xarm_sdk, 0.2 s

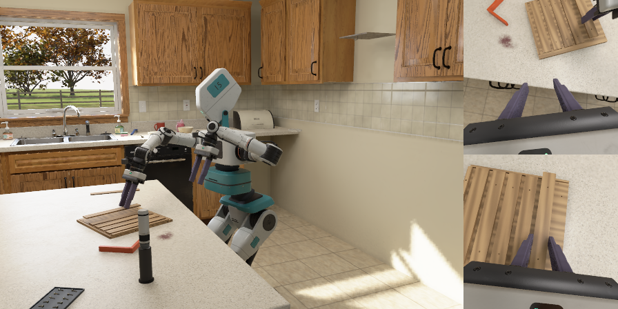R 677 39 49, 42 6 -90, 12 -99 -1, 37. L 419 270 170, 42 0 -91, 0 -100 0, 62. Base. Camera 1419 1852 594, -60 -78 -16, -79 61 -1
right.set_servo_cartesian([677.1, 38.8, 48.9, -179.6, -25.2, 6.5])
right.set_gripper_position(243)
left.set_servo_cartesian([419.2, 269.9, 170.1, 179.8, -25.0, 0.1])
left.set_gripper_position(409)
base.move(0.0, 0.0, 0.0)

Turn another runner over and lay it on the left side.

right.set_servo_cartesian([675.0, 39.5, 38.9, -179.7, -25.0, 6.4])
right.set_gripper_position(176)
left.set_servo_cartesian([419.1, 269.9, 170.4, 179.8, -25.0, 0.1])
